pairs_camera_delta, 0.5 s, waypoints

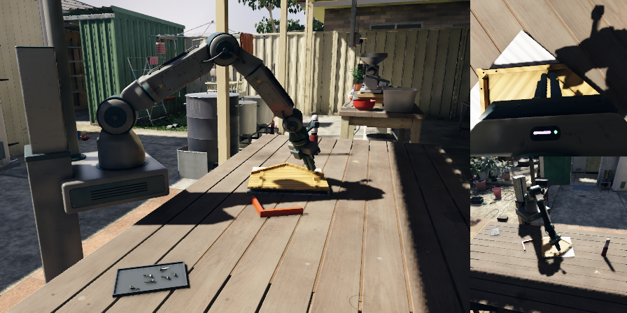R 292 41 1400, 40 75 52, 62 19 -76, 6. Base. Camera 451, -1 -97 -25

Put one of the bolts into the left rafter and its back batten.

position x=-1 y=+6 z=+2 grip=-6 | base forward=+0 left=+0 turn_left=+0.0
